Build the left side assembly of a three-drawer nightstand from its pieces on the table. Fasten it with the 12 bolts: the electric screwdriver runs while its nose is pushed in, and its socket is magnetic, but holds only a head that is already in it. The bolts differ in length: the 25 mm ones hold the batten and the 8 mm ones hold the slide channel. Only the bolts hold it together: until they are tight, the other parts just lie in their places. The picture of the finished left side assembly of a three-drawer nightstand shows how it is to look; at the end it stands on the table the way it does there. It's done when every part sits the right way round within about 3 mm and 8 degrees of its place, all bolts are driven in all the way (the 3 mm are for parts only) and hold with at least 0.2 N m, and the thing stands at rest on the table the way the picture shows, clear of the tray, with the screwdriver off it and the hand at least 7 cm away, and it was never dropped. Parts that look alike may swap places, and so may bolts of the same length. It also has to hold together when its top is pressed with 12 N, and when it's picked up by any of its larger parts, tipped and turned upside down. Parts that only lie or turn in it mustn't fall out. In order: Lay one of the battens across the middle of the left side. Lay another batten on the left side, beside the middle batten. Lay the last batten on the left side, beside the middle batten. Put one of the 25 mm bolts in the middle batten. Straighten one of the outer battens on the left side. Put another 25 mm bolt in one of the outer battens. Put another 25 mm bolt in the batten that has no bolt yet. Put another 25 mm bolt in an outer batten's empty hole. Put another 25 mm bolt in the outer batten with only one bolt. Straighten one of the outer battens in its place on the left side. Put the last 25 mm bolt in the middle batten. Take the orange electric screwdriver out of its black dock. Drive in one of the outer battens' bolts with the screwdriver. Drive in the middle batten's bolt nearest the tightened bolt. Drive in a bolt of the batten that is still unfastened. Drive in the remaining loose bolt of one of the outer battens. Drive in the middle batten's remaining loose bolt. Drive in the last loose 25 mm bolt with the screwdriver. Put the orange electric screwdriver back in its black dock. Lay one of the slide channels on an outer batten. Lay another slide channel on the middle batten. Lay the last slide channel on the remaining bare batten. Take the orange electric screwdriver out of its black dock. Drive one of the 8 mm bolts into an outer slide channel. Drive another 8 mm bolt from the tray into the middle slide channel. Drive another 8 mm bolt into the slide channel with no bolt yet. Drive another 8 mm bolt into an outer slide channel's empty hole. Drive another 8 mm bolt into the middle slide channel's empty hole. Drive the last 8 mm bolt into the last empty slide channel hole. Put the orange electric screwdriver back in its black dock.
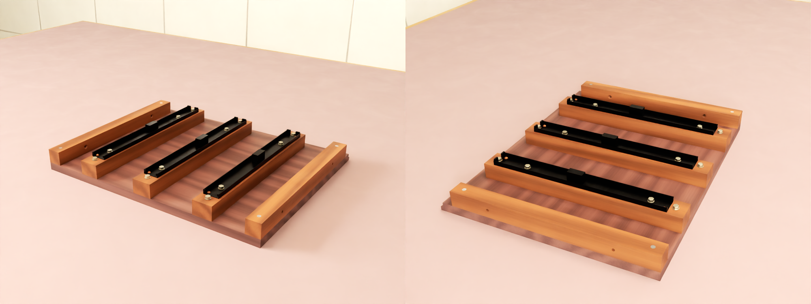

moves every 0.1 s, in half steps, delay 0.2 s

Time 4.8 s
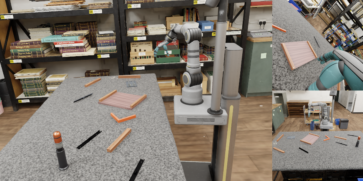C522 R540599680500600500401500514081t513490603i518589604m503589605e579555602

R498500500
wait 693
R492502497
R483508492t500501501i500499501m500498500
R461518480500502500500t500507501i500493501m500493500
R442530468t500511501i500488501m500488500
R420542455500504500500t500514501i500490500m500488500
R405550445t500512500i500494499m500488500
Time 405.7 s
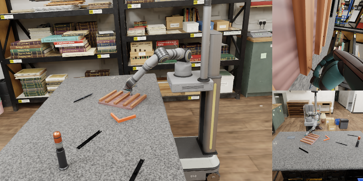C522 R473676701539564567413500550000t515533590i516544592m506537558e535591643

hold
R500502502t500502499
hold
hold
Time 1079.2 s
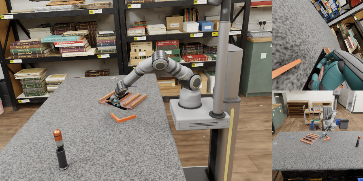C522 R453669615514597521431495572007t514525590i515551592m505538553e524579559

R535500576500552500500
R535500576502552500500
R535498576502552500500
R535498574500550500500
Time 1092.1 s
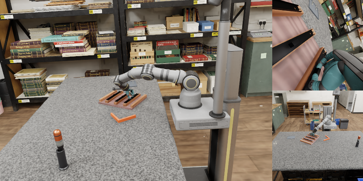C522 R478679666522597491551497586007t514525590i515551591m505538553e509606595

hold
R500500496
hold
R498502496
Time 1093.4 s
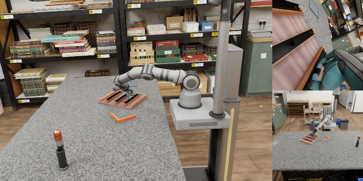C522 R478679665522597491551497586007t514525590i515551592m505538553e509606594

hold
hold
R500502500
Rt500503499m500500501
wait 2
Ri500496499m500499501
hold
Rt500502499m500500501
Rt501502499i501497499m500500501
Rm500500502
hold
Rm500500502
Ri500498499
hold
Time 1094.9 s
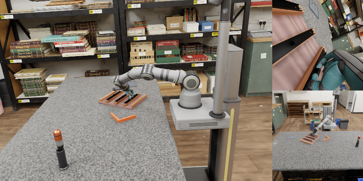C522 R479679665522597491551497586006t514526590i516551592m505537557e509606594

hold
Ri500497499
hold
R502502502
Rm500500499
hold
R504502500
hold
R502500500i500496499
R498500500i501496499
Rt500503499i500497498m500500499
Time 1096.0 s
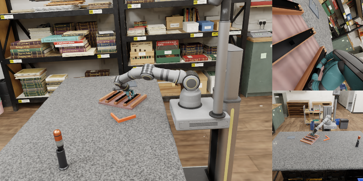C522 R479679665522597491551497586006t515525590i515551592m506537556e509605594

R498502500i501497498
Ri500498499
Ri500496499
Ri501495499
hold
Ri501496499
Ri500497499
Rt500502499m500500501e503496508
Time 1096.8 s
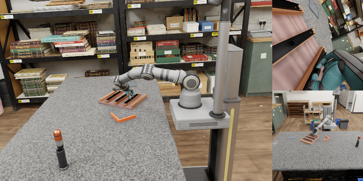C522 R479679665522597491551497586006t515525590i515550592m506537555e509606594

Ri500498499
Rm500500502
hold
Rt500501500
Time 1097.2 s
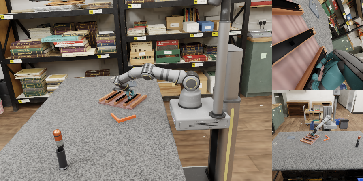C522 R479679665522597491551497586006t514525590i515551592m506537556e510605595

hold
Rt500502499
hold
hold
hold
Ri500497499
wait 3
Rt500501500i500498500
Rt500501500i500499500
Rt500499500i500501500
R502502500t500498500i500502500
Rt500497500i500503500
Rt499496500i499504500
Rt499493502i498508501m500500502
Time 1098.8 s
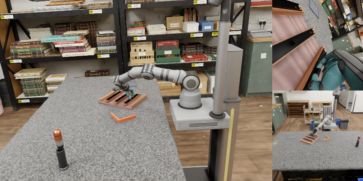C522 R479679665522597491551497586007t514524590i515551591m506537557e510605595

Rt499493501i498509500m500499503
Ri499508501m500499504
hold
Rt501500500i500499500
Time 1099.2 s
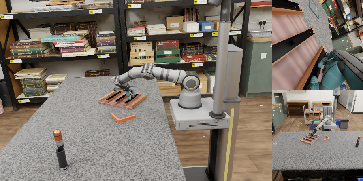C522 R479679665522597491551497586017t513518590i514560591m506537560e510605595

Rt501505499i501494498
Rt501510498i502490497m500500498
Rt501512497i502489496m500500497
Rt501508498i501493498
Rt500495502i499507503m500500502
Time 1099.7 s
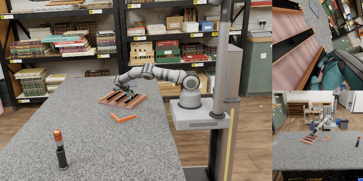C522 R479679665522597491551497586012t514522589i515556590m506536561e510605595

Rt500494502i498508503
Rt500493502
hold
hold
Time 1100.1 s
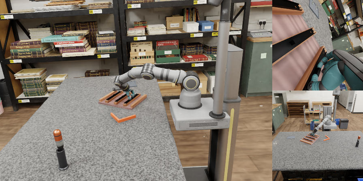C522 R479679665522597491551497586012t514522590i514557591m506536561e510605595

hold
hold
Ri500500501
hold
Ri500499500
hold
Rt500499501
Ri500499500
Rt500500501
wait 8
Rt500501500
hold
hold
hold
hold
Rt500499501
